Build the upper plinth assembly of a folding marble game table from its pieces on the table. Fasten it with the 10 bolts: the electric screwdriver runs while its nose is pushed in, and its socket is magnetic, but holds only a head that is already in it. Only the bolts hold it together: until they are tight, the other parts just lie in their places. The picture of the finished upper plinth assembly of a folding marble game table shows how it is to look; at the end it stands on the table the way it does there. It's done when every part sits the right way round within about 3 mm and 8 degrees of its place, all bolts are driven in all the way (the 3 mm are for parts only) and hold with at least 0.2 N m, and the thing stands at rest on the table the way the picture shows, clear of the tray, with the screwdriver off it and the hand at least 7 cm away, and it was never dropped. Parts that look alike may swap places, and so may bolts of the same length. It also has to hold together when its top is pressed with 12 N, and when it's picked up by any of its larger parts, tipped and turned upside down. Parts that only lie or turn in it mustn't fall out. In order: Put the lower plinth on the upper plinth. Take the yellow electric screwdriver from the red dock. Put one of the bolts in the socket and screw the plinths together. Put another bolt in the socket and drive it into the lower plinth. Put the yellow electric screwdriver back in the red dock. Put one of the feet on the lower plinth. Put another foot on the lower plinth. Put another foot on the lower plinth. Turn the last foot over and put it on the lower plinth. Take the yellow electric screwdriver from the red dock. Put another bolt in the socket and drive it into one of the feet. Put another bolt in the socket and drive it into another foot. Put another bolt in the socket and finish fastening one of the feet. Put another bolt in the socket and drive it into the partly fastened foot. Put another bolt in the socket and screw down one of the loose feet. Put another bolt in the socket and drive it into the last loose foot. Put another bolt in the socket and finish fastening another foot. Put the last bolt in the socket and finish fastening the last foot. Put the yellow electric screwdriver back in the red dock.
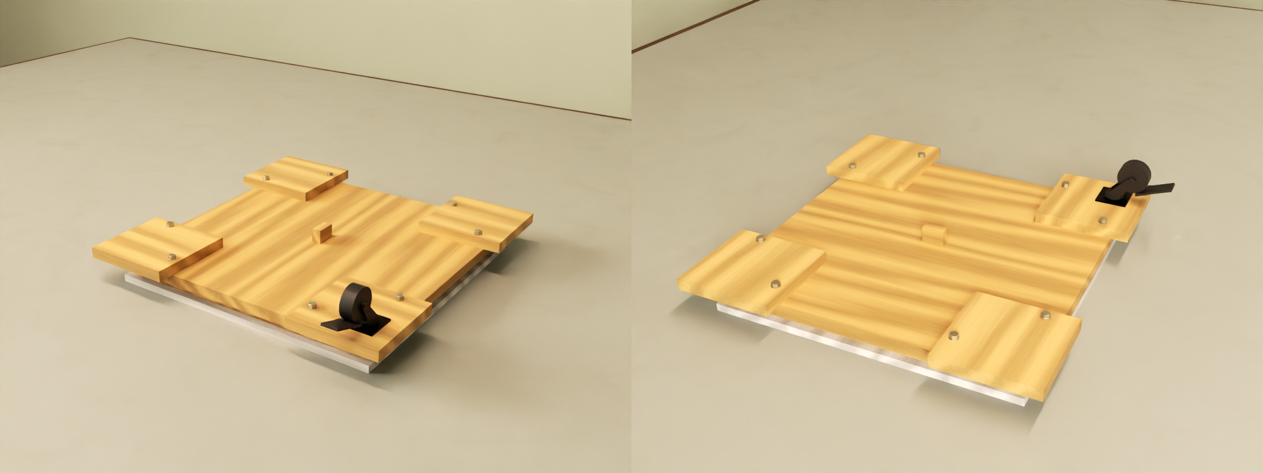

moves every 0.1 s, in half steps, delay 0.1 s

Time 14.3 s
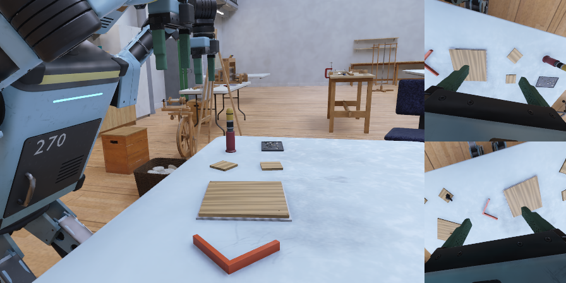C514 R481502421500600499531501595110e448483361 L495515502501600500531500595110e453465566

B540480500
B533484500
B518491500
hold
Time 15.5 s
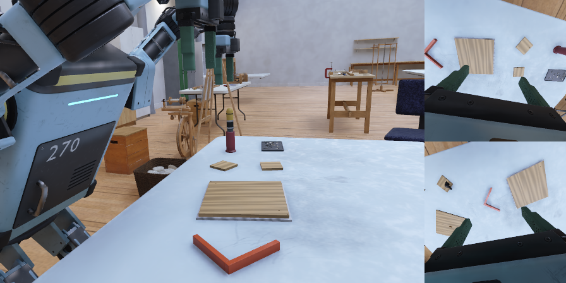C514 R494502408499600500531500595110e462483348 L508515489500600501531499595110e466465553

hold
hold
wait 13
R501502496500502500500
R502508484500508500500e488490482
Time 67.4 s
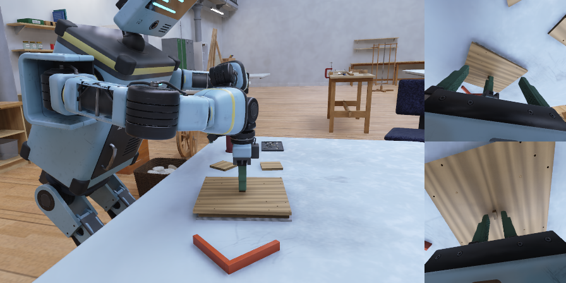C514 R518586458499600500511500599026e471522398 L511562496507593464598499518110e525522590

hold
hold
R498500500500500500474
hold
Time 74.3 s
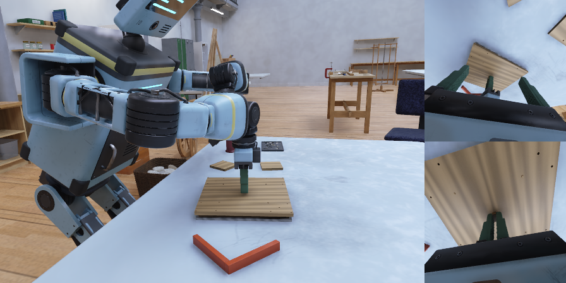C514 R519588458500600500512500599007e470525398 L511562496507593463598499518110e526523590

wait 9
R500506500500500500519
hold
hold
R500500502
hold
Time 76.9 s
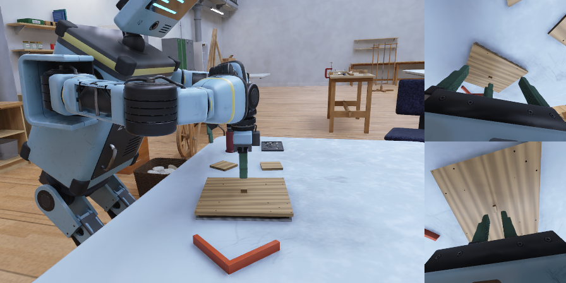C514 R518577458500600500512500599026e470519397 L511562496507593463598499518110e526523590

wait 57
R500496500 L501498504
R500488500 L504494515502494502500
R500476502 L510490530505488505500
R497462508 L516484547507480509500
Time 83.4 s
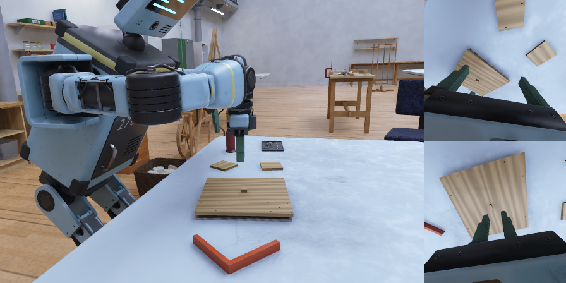C514 R516565463500600500514500599026e472514399 L516556513506596472591507541110e522519602

R470454583500508500500e532468547 L527474597514458512500
R467456586500508500500 L525476596514458512500
R467458588500510500500 L525472596515458510500e459478559
R469458589500510500500 L525472592515460510500
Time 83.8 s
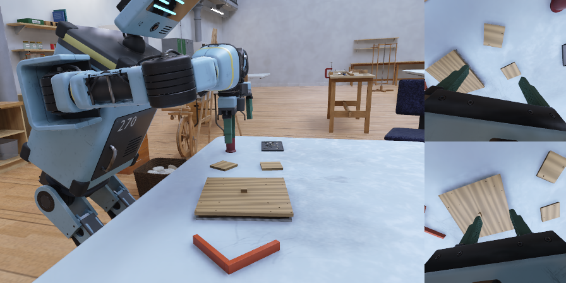C514 R510555481500600500520500598060e478508409 L522551534504598483573509568110e514515617

R469458591500508502500 L525472592515460508500
R467460588500508502500 L524474598515458506500
R470458583502508500500 L523470594513460506500
R474464571502508500500 L519476579512466504500
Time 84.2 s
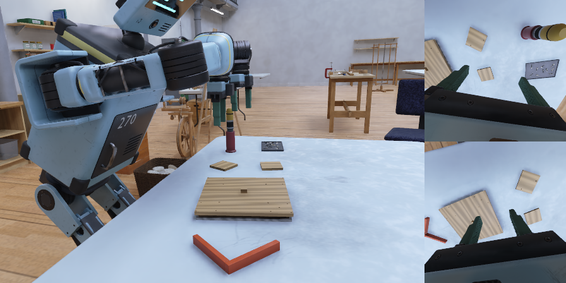C514 R503546500499600499527501596060e484501424 L527544555502600494548504588110e505511628

R480472554500506500500 L516484559510474503500
R487480536500504500500 L510490540508482501500
R493490521 L507494523504490501500
L503496508502496500500
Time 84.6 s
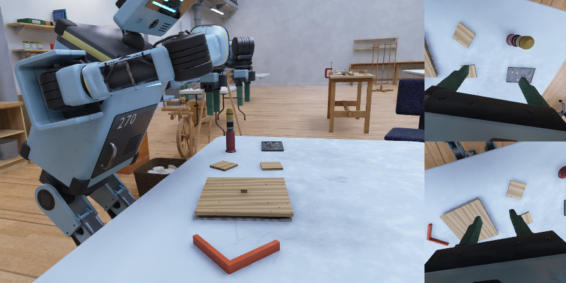C514 R499540510499600499531501595060e487496435 L530541567500600500532500595110e500510633

R500498502
hold
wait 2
B500501500
B500504500
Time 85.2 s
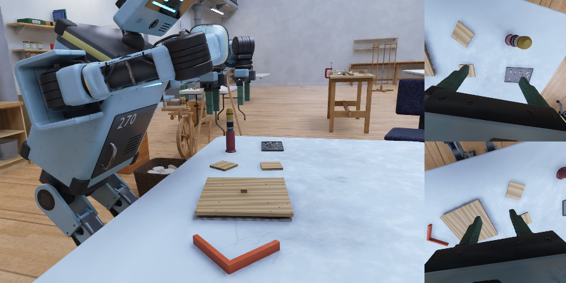C514 R499540511499600500531501595060e487496436 L530541567500600501531499595110e499510634

B499508500
B499512500
B498516500
B498520500
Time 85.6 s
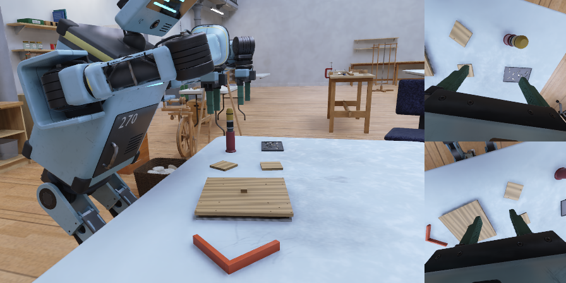C514 R500540514499600500531500595060e487496439 L531541570500600501531499595110e500510637

B498524500
B498527501
B497530501
B497532500
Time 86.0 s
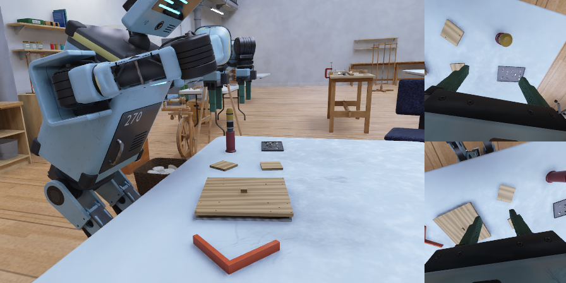C514 R502540523499600500531500595060e490496448 L533541580500600501531499595110e502510646

L500500502 B497534500
B497536500
B497538501
B496538501
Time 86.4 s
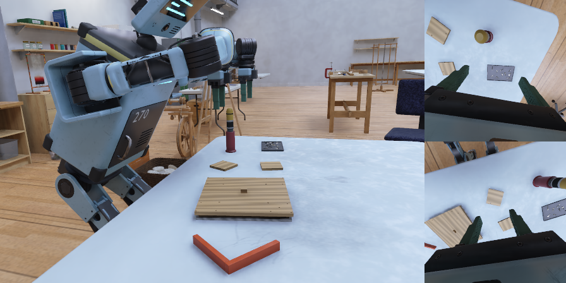C514 R505540538499600500531501595060e493496463 L536541594500600501531499595110e505510661

B496538500
B497538500
B497538500
B497537501
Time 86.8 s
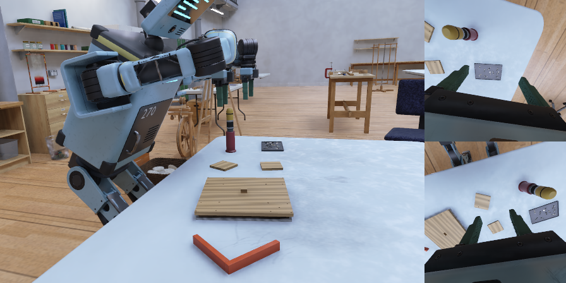C514 R508540554499600500531501595060e497496479 L539541611500600501531499595110e509510677

B497536501
B497533500
B497531500
B497528500
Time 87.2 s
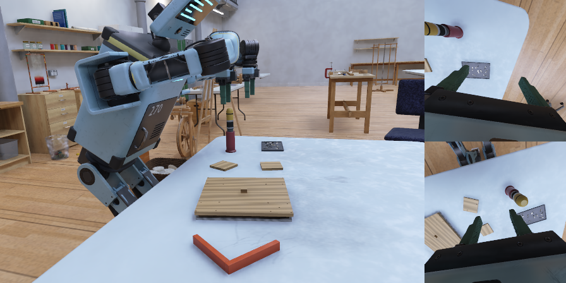C514 R512540570499600500530501595060e500496495 L543541626500600501531499595110e512510692

B497525500
B498522500
B499518501
B499514501
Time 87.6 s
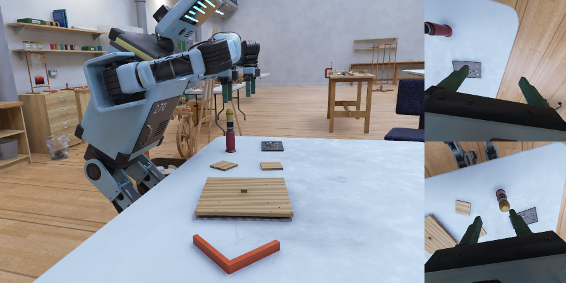C514 R514540581499600499530501595060e502496505 L545541637500600501531499595110e514510703

B499510500
B499506500
hold
hold
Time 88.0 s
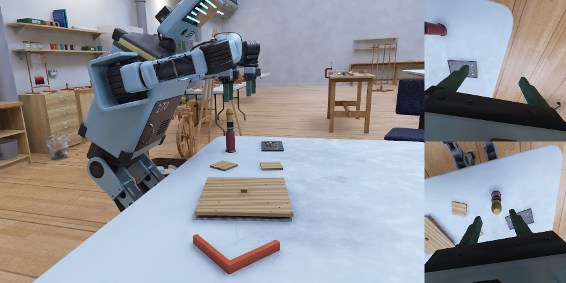C514 R515540585499600499530501595060e504496510 L546541642500600501531499595110e515510708

hold
hold
hold
hold
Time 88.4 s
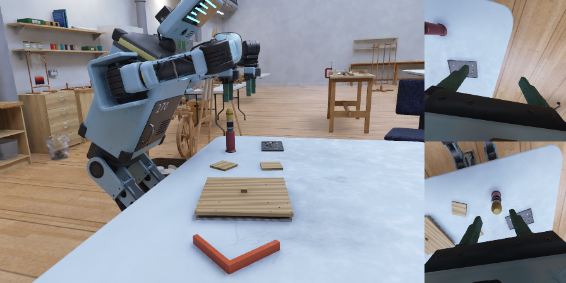C514 R515540585499600500530501595060e504496510 L546541642500600501531499595110e515510708

hold
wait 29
R500502500
R502508500
R502518500
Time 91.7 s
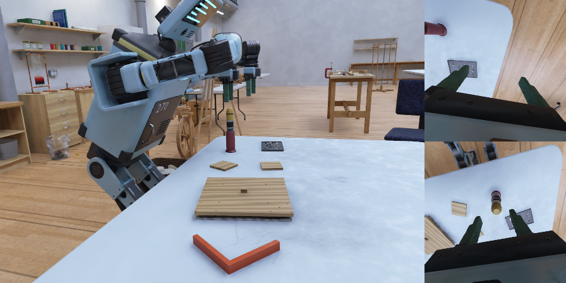C514 R515540585499600500530501595060e504496510 L546541642500600501531499595110e515510708

R504532501500502500500
R504544503500502500486
R502554502
R502560502
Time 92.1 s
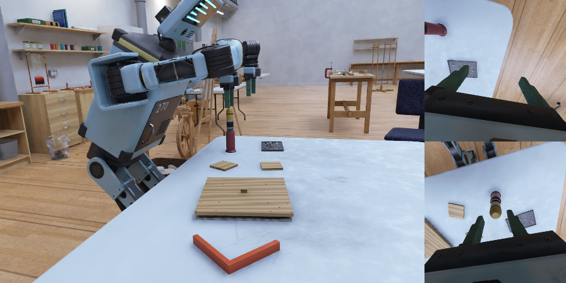C514 R516548586499600499531501595046e504499510 L546541642500600501531499595110e515510708

R500564500
R500564498
R502556498
R502544500
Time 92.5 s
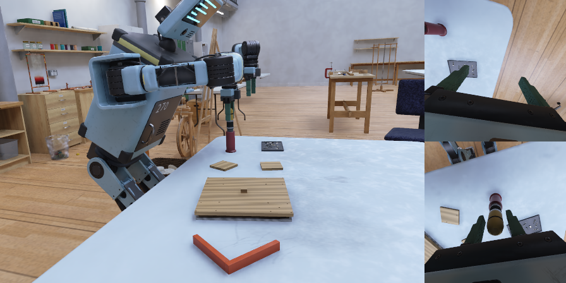C514 R516561586499600499531501595046e505507510 L546541642500600501531499595110e515510708

R502530500
R500520500
hold
R500502500
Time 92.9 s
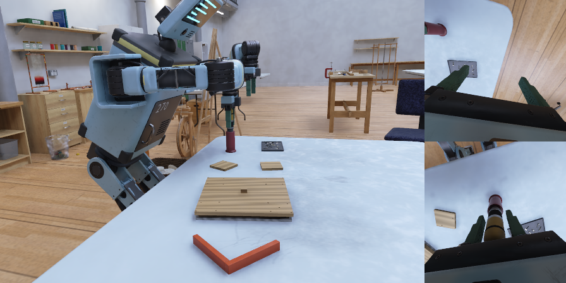C514 R516568586499600499531501595046e505511510 L546541642500600501531499595110e515510708

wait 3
R500502500
R500506500
R500510502
R500512502
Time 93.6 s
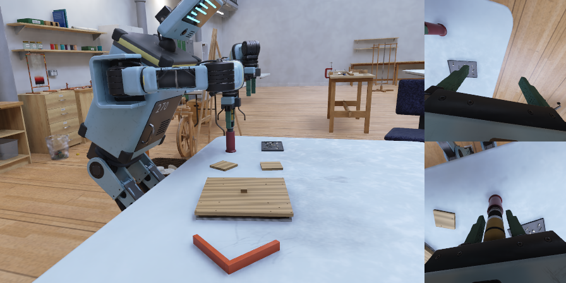C514 R516568586499600499531501595046e505511510 L546541642500600501531499595110e515510708

R500510500
R500500500
hold
hold
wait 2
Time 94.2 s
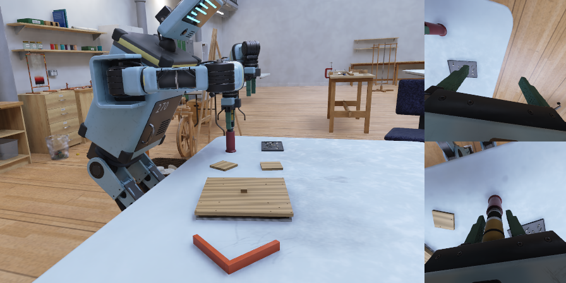C514 R516569586499600499531501595046e505512510 L546541642500600501531499595110e515510708

hold
R498500498500500500460
R498500498500500500460
R500500500500500500460
R500500500500500500470
hold
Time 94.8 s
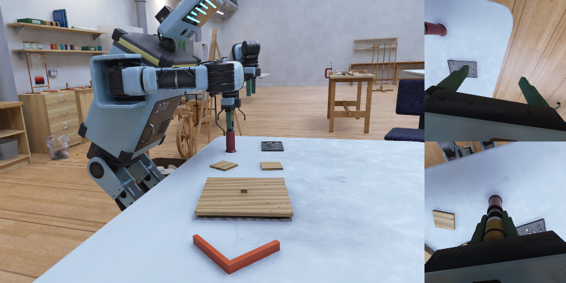C514 R516569586499600499531501595030e505512510 L546541642500600501531499595110e515510708

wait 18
L500502498
R500494500 L503506490
R500484500 L509512477500500500460
R500466500 L518522460500500500460
R500446500 L522530443500500500460
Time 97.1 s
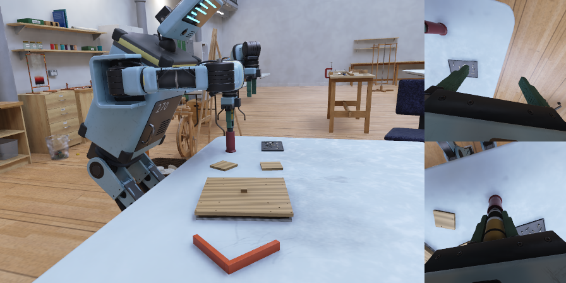C514 R516568586499600499531501595030e505511510 L547542640500600501531499595104e517510707

R500428500 L529538427500500500460
R500418498 L532542416500500500460
R502416488502500500500 L533546414500500500460
R504424474506500499500 L530546415500500498465
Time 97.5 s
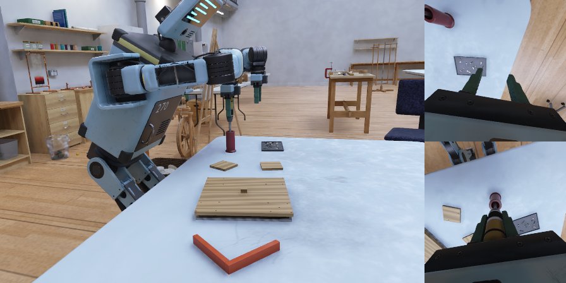C514 R516554586499600500531501595030e505504510 L553550625499600501531499595047e528513695

R508438457510500497500 L532546416e540514429
R513456439513502496500 L536548416
R516476417517500494500 L534548420
R516490405519500495500 L528548429
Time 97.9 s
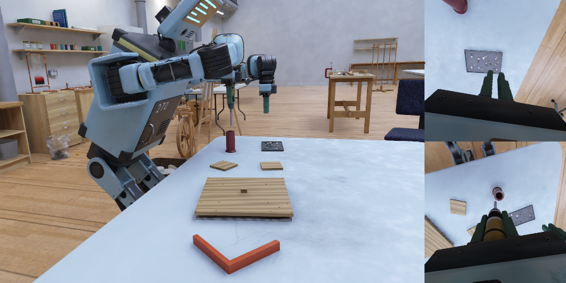C514 R518540577501600507531493595030e501499499 L560560607500600501531499595012e537517679

R516494399519500493500 L522544445
R518492402519500493500 L516538462
R520490402521500495500e431528403 L509530481
R520490402521500495500 L503520492
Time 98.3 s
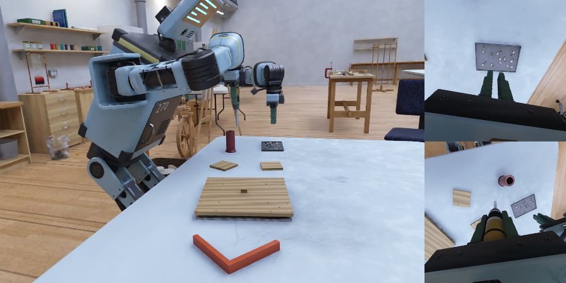C514 R522538556507597521530478593030e490506475 L565569594500600501531499595012e541522667

R520490404519500493500 L500510498
R520490404519500493500
R520490402519500493500
R518490404519500495500e428518451
